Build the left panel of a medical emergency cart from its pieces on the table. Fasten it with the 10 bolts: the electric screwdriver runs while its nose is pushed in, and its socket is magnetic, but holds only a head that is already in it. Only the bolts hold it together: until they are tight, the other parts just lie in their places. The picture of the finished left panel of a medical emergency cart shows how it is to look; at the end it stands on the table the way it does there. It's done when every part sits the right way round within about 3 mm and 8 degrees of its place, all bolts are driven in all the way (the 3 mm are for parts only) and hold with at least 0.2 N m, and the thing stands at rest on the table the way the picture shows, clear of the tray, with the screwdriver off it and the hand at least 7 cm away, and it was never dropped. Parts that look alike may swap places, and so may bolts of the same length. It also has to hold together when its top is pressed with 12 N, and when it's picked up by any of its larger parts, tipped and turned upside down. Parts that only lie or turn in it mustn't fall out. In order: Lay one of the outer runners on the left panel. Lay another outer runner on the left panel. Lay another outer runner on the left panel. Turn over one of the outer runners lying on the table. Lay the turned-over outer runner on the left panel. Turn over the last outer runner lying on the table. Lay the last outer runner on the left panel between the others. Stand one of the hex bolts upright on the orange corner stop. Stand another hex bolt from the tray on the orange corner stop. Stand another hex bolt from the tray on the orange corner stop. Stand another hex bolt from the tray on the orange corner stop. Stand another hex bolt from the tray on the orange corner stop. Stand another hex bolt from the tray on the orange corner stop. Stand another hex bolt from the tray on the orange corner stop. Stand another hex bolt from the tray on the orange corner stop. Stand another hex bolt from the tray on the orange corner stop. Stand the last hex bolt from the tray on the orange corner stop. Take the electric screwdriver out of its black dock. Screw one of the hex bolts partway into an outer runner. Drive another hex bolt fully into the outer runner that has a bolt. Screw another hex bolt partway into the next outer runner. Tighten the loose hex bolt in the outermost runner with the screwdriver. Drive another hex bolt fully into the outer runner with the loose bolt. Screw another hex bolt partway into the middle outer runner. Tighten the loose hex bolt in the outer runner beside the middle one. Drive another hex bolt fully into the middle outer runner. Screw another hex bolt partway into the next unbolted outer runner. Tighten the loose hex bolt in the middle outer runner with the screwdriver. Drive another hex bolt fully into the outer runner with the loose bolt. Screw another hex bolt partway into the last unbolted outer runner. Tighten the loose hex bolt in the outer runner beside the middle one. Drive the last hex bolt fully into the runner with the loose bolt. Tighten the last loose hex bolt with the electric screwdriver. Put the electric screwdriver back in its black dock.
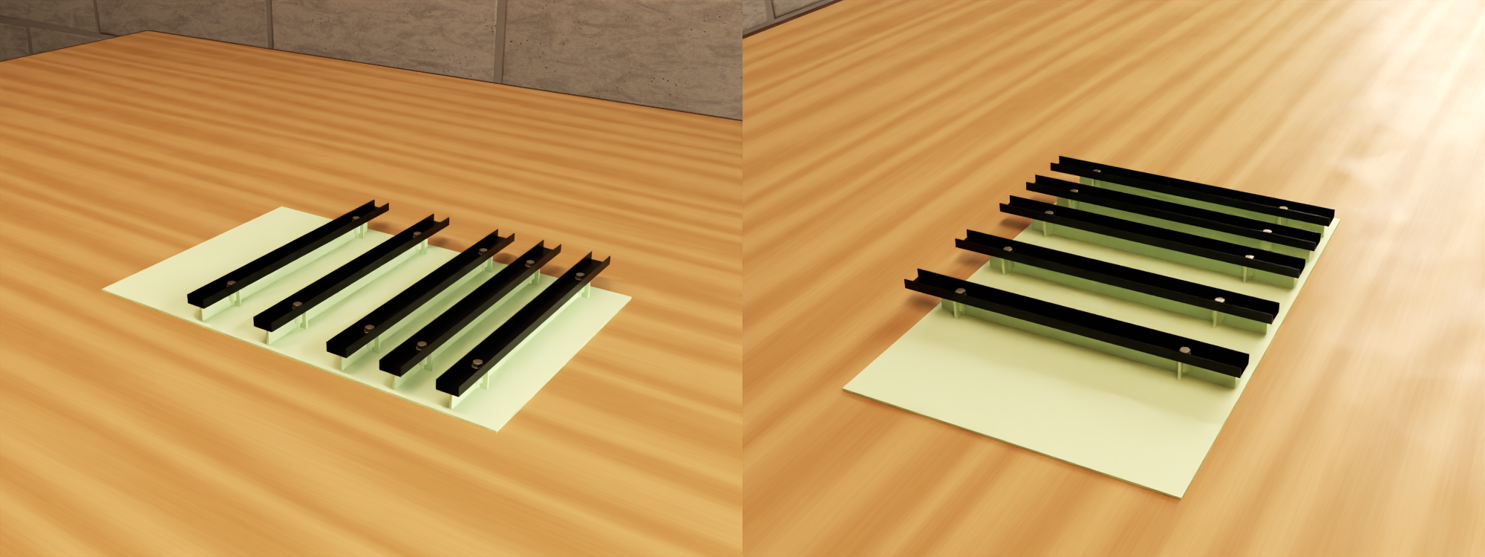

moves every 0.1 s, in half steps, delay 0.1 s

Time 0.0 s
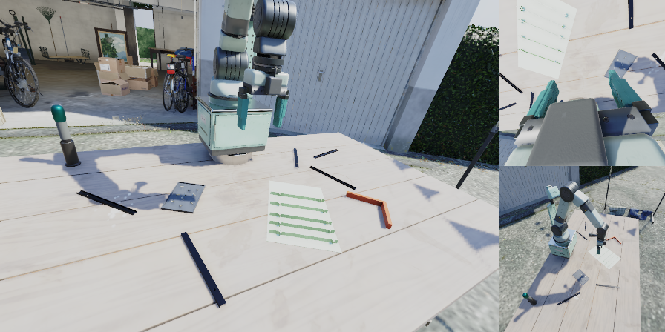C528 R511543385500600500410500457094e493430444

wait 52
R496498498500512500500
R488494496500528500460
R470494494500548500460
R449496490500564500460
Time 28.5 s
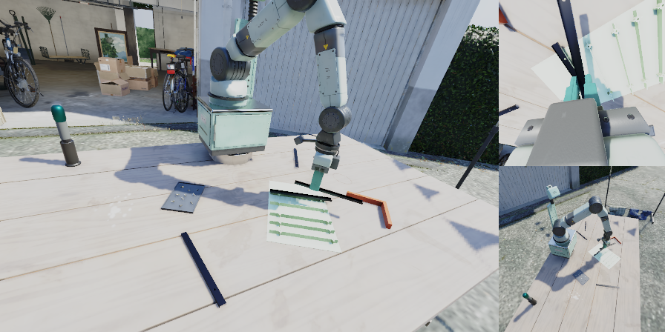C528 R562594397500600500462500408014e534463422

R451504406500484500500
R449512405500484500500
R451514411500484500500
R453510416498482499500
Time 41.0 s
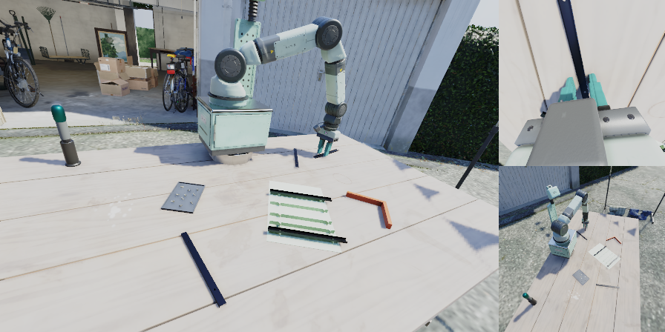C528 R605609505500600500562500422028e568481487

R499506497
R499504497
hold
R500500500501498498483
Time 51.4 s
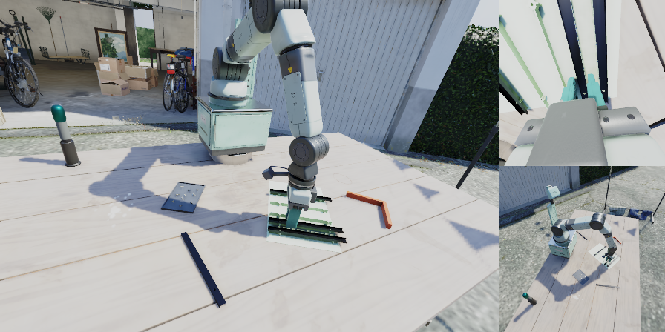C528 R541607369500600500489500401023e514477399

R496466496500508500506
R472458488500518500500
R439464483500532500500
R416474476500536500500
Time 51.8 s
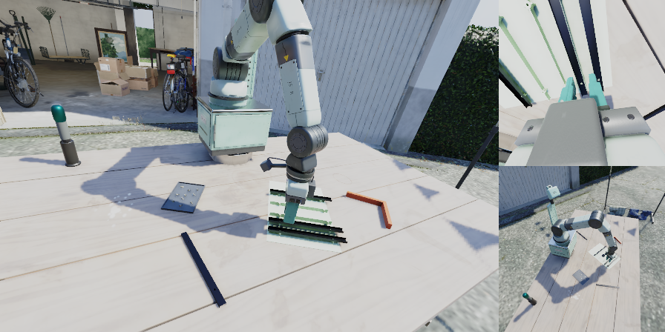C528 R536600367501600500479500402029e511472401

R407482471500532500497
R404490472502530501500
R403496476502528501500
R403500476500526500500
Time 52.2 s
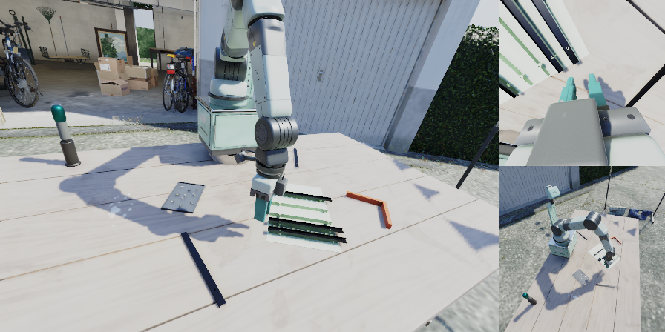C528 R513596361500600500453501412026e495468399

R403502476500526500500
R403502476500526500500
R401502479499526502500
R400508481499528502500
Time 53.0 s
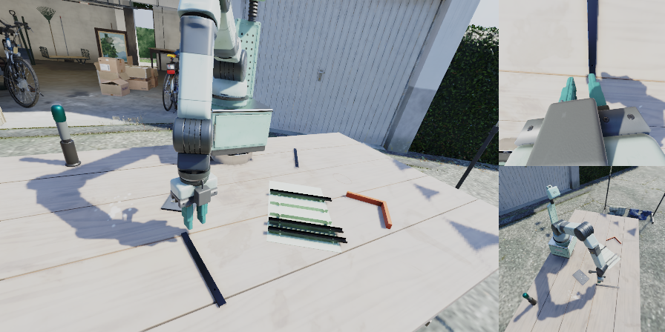C528 R474600353500600500423500437026e473472397

R477526497499514502500
R488524501499508502500
R497516501
R499512502
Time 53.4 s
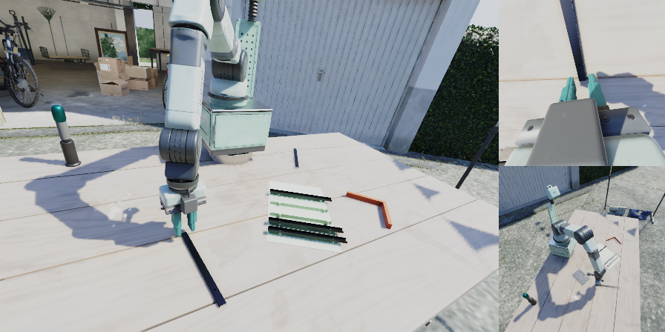C528 R469606353500600500417500444026e470477395

R500506500
R500504500
hold
hold
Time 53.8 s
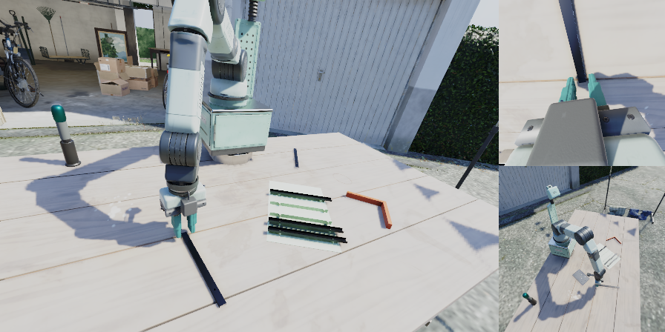C528 R469607353500600500417500444026e470478394

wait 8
R500504500
R500510500
R500514500
R501512498
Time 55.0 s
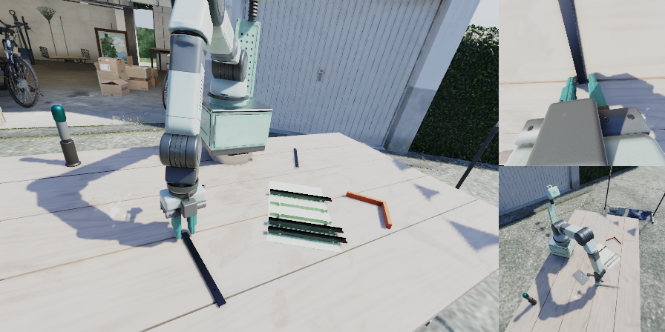C528 R469609353500600500417500444026e470479394

R501508498
R500504500
R499502502
R499502502500500500497
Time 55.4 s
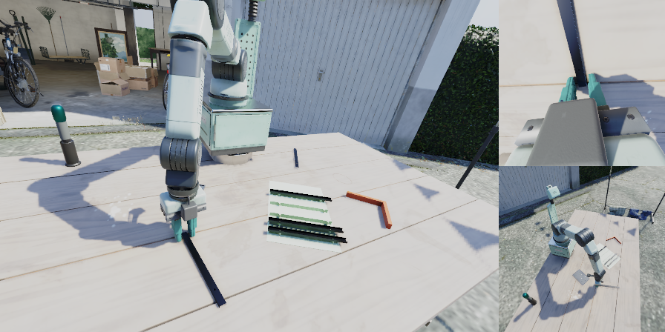C528 R469610353500600500417500444026e470480393

R500500500500500500496
R500500500500500500497
hold
R500500500500500500497
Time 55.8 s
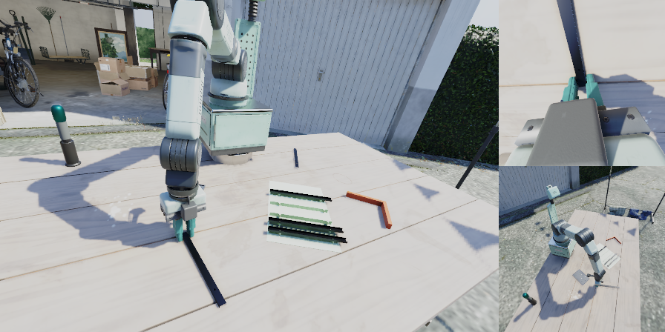C528 R469610353500600500417500444019e470480393

hold
R500500500500500500497
hold
R500500500500500500497
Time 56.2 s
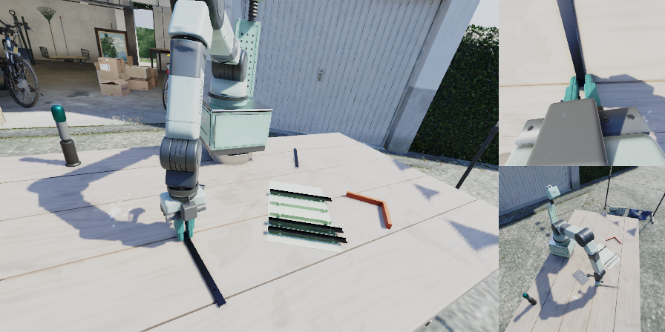C528 R469610353500600500417500444014e470480393

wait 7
R500496500
R499478502505500503500
R499456502512500508500
R497434501523496516500
R496418500531492522500
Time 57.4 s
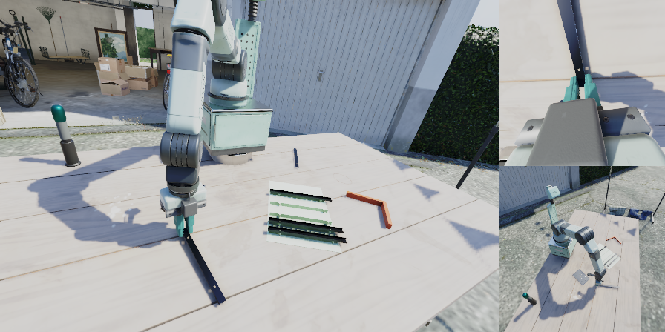C528 R469605353497600504417500444014e473478394

R494412499536486527500
R491416500537480530500
R488416501537474534500
R484420501534472535500
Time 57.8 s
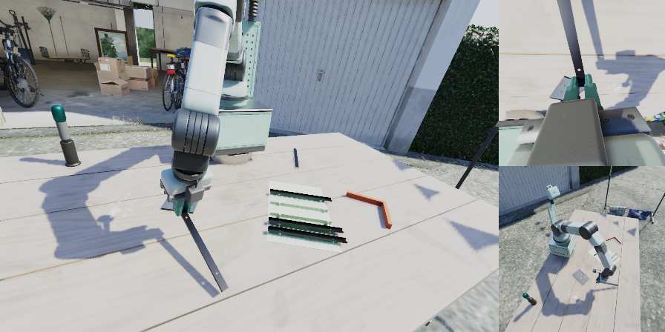C528 R468587353477593528424500435014e484475395

R484420501533468537500
R484428501532466538500
R485434499530466542500
R486438497527464545500
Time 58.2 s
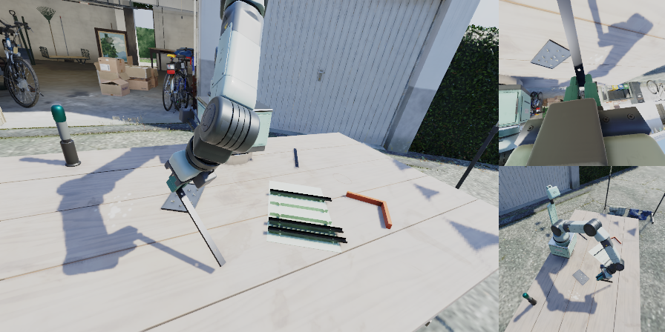C528 R465570353446574539441500419014e496476395

R486446497524462546500
R486454497521462548500
R486464497517462551500
R487474498514462552500
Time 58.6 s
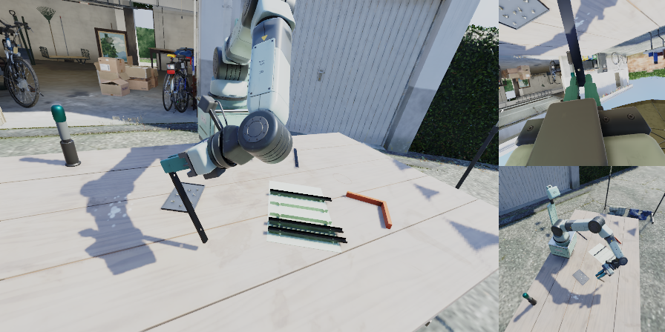C528 R461558353415543531466500406014e509479397

R491482500512462553500
R494492499507464553500
R496504500504468555500
R505516503501472556500
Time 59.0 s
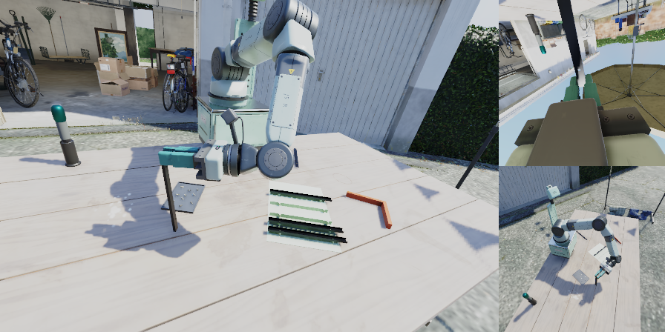C528 R459554353400499504496500400014e527492399

R525528504499482551500
R546536503498494539500
R566538506500498513500
R579536508501500485500
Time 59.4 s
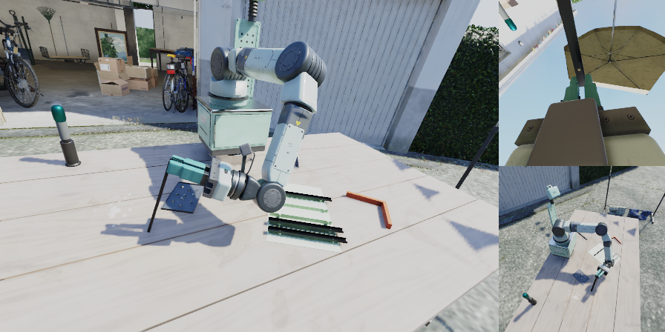C528 R466560353406466493507501400014e535512401

R577534507503500463500
R567534504504500451508
R555532503504500444500
R548532502504500442500
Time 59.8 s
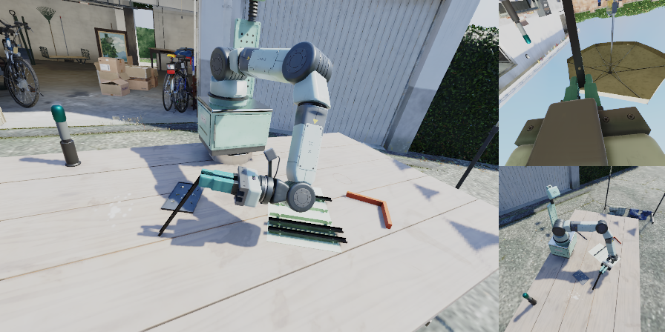C528 R482568355400494492508500400014e537501404

R542532501504502442500
R539532502504502442500
R537532503504500442500
R536534504505500445500e449436495
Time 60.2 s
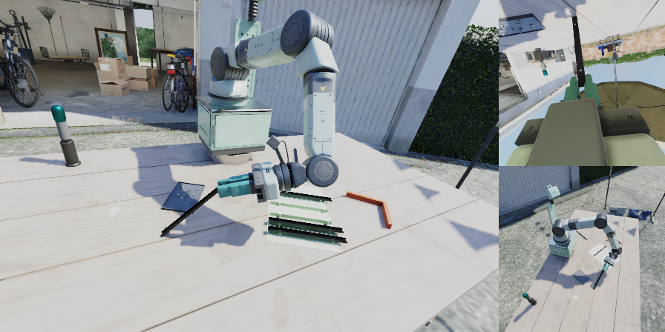C528 R491575355408537493507500400014e531485405

R532534503505500445500
R528532503505500445500
R527536504504500444500
R525538504504500444500
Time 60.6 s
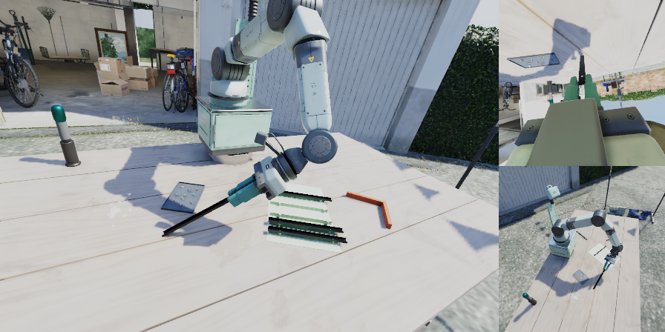C528 R497581356427568495508500400014e521476403

R521538502504500446500
R520540501506500447500
R519544503506500447500
R518548500504500451500
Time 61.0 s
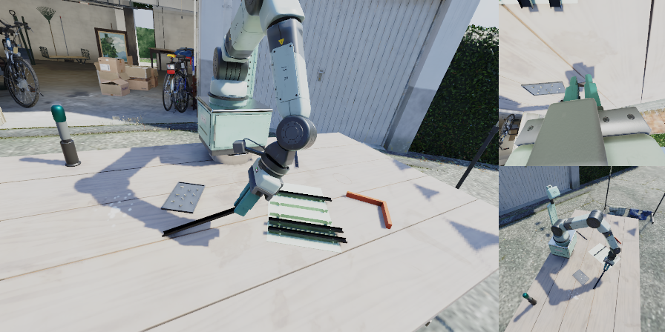C528 R503591356465593498508500400014e501469399

R517554502503500454500
R516558504503502459500
R512554504503500472500
R505546503503500486500
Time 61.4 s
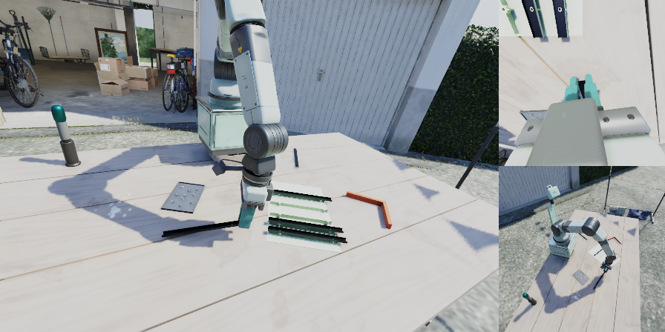C528 R507602356496600499507500400014e485476394

R504534502501500494500
R500524500
R500518500
R498514499
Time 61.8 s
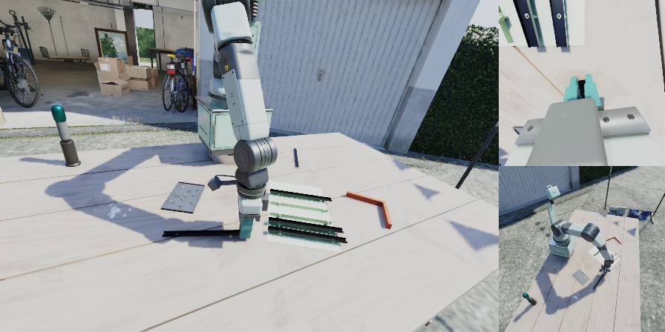C528 R508609357500600500507500400014e485481392

hold
R500502500
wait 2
R500500500500500500515
R500500500500500500513
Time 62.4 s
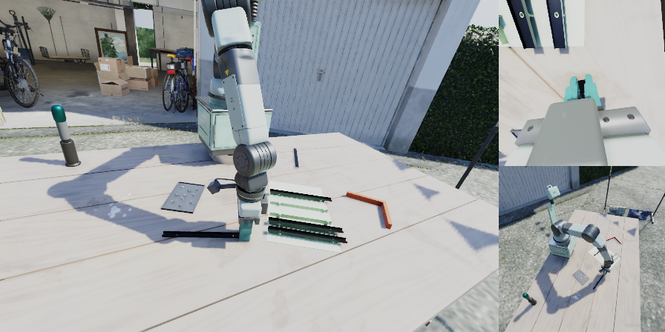C528 R508610356500600500507500400014e485482392

hold
hold
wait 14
R500498500
R498484499
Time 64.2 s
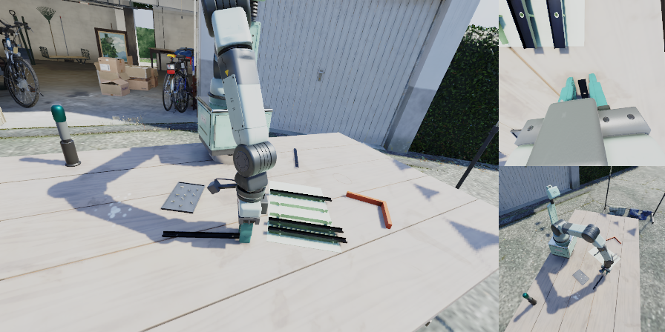C528 R508610356500600500507500400027e485482392

R493468496
R467462495
R438464494
R420476494
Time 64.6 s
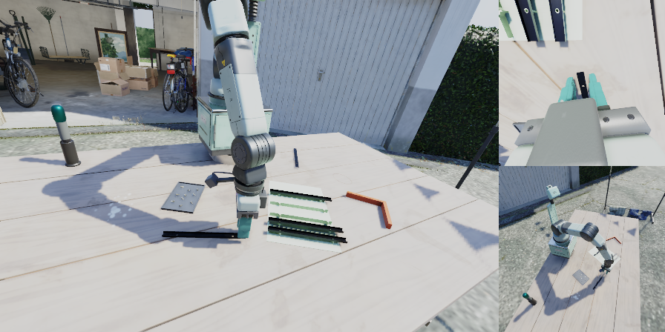C528 R503604356500600500507500400027e478476394

R412488496
R412496496
R421498496
R432502497
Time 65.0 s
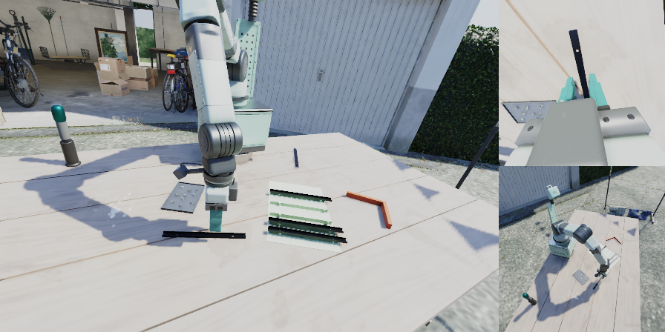C528 R487601355500600500507500400027e468474396

R447504498
R463508497
R477510497
R489510499
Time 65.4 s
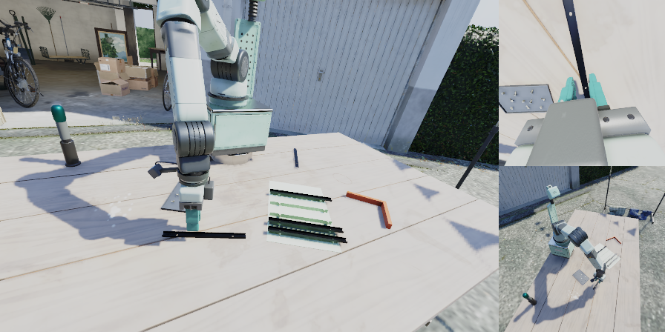C528 R474602354500600500507500400027e460476398

R496510498
R499508497
R500504500
hold
